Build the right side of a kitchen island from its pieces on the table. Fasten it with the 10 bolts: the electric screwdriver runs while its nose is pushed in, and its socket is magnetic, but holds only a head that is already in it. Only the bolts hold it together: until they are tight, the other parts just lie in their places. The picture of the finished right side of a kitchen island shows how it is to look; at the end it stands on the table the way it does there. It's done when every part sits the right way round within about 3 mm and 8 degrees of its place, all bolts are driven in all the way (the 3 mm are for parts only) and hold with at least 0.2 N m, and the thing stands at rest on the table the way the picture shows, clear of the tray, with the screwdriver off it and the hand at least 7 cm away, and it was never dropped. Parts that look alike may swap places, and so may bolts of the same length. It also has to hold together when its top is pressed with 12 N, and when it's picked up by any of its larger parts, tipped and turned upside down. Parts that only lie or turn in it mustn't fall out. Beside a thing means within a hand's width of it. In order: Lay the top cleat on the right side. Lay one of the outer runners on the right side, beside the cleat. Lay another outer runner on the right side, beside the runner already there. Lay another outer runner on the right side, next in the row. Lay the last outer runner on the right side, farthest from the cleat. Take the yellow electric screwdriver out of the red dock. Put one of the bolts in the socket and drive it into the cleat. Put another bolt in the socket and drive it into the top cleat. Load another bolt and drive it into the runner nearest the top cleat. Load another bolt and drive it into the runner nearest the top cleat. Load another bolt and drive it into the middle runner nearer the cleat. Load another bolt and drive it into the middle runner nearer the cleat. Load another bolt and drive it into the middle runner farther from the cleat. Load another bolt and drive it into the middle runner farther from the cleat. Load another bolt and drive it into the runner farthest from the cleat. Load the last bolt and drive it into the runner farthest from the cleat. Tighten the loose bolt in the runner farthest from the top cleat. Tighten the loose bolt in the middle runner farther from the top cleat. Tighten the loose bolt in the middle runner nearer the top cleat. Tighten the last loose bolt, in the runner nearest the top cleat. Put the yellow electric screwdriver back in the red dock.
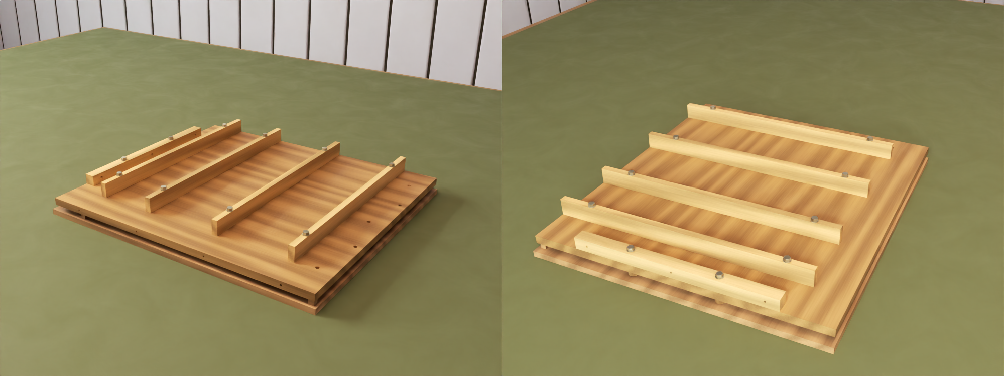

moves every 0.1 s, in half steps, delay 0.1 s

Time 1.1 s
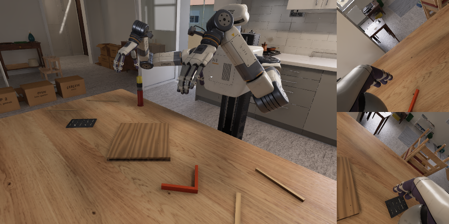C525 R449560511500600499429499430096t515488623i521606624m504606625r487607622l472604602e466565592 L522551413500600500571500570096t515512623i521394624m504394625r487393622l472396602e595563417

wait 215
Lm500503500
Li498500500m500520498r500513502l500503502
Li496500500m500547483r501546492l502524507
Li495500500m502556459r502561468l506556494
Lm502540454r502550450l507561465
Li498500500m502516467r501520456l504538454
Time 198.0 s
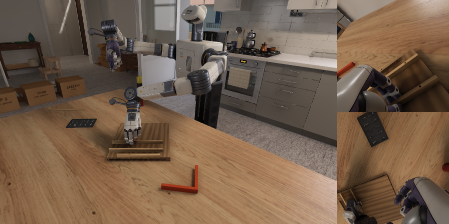C525 R432557508542549423472587540020t517522607i517571608m506544574r490540566l479539559e429544610 L457632446500600498496502600000t514461624i523446625m506446625r490457556l479458551e536563460

Lt500501500i500499500m500499500r500501500l499500500
Lt500503500i500497500m500497500r500500499l500500499
Lt500504500i500496500m500496500
Lt500504500
hold
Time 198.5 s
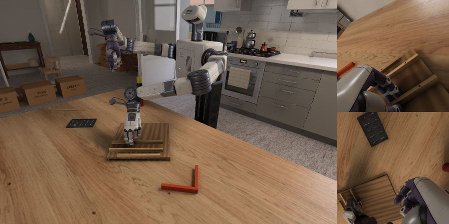C525 R432557508542549423472587540020t517522607i517571608m506544574r490540566l479539559e429544610 L458632446500600498496502600006t515463624i524442625m506442625r490457555l478458551e536563460

Lt500509500i500494500m500494500r500501503l500501502
Lt501510501i500494500r500501505l501502505
Lt501510501r500501506l501502507
Lt501508501r500501505
L500496500r500501505l500501504
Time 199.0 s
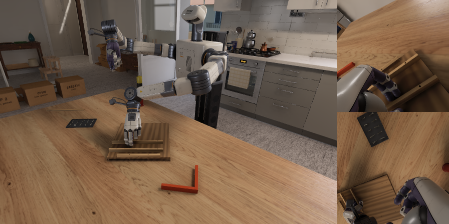C525 R432557508542549423472587540020t517522607i517571608m506544574r490540566l479539559e429544610 L458632446500600498496502600021t515472624i524436625m506436625r490458562l479461557e536563460

L500482500r500501504
L505460503t500501500r500501503
L519440511t500496500
L534428518t499495500
L540426523
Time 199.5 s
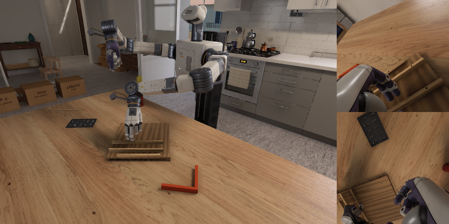C525 R432557508542549423472587540020t517522607i517571608m506544574r490540566l479539559e429544610 L461622448500600498496502600022t515473625i524436625m506436625r490460566l479461559e540558458

L538432522e534462485
L529450518t500499500
L521468512
L511488505
hold
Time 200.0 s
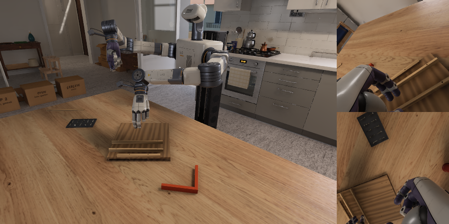C525 R432557508542549423472587540020t517522607i517571608m506544574r490540566l479539559e429543610 L467611452500600498496502600020t515471625i524436625m506436625r490460566l479461559e546553455

L500500500
hold
hold
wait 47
R497502505499496502500
R485512522501488507500
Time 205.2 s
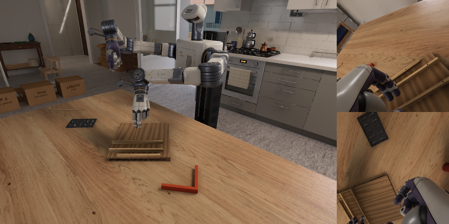C525 R432557509542549424472587540020t517522607i517571608m506544574r490540566l479539559e429543610 L467611452500600498496502600020t515471625i524436625m506436625r490460566l479461559e546553455

R473526545500478513500
R460540567501468522500
R456548581499460526500t500501500
R451552587500458529500
R448554588500456529500i500499500
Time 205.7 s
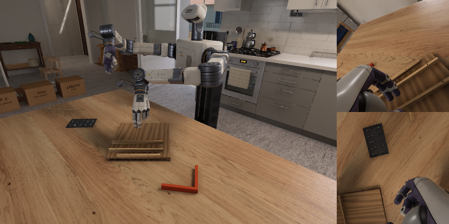C525 R423566524551557436448580529020t517523607i517571608m506544574r490540566l479539559e427549624 L467611452500600498496502600020t515471625i524436625m506436625r490460566l479461559e546553455

R448554588502456529500e501520580
R447554590502454529500
R448550588500456529500
R449548587500456529500t500501500
R448550588500456529500
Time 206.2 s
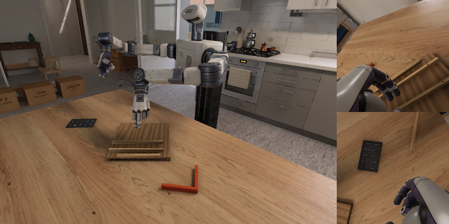C525 R411580546556570456423564505019t517523607i517570608m506544574r490540566l479539559e428554643 L467611452500600498496502600020t515471625i524436625m506436625r490460566l479461559e546553455

R448550588501456531500
R446552588499456530500e521512574
R446554588499456530500i500499500
R449552587500456529500
R453552586502456529500t500501500
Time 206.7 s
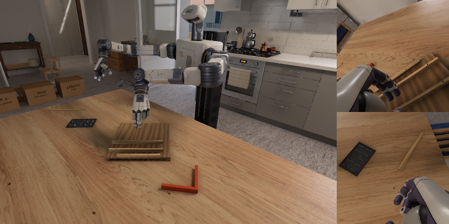C525 R398593568549583475414543474018t517524607i517570608m506544574r490540566l479539559e433558660 L467611452500600498496502600020t515471625i524436625m506436625r490460566l479461559e546553455

R453550586502456529500
R455552587500456529500
R454550589499456530500
R454550591499456530500i500499500
R451552592501456531500
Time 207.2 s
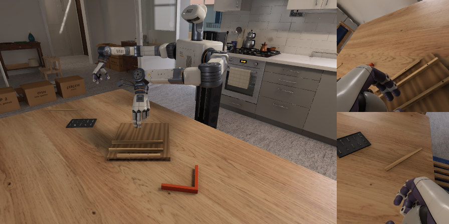C525 R386605590533594491421522443017t517525607i517569608m506544574r490540566l479539559e440561673 L467611452500600498496502600020t515471625i524436625m506436625r490460566l479461559e546553455

R451556592500456529500
R451558592500456529500e524500533
R452556590500456529500t500501500
R456554585500458529500
R461550579500460529500
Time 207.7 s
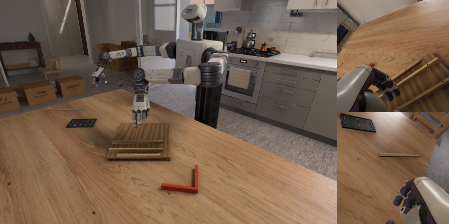C525 R373619612512599499442506419016t517526607i517569608m506544574r490540566l479539559e445562681 L467611452500600498496502600020t515471625i524436625m506436625r490460566l479461559e546553455

R469538563501468522500
R478524543501478516500
R490514522500488509500
R497506507
hold
